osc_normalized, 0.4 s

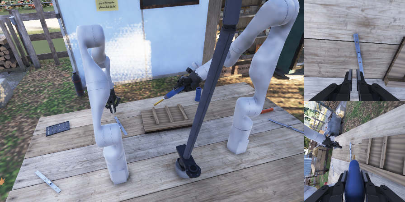R 340 -84 1035, 27 72 -64, 11 -68 -72, 32. L 465 316 887, -20 -4 -98, 8 -100 3, 10. Camera -545 268 1596, 81 -17 -56, -24 -97 -5

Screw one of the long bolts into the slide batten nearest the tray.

[-0.002, 0.001, 0.001, 0.009, -0.012, 0.000, 0.48, 0.046, 0.552, -0.035, -0.011, 0.058, 0.047, 0.77]
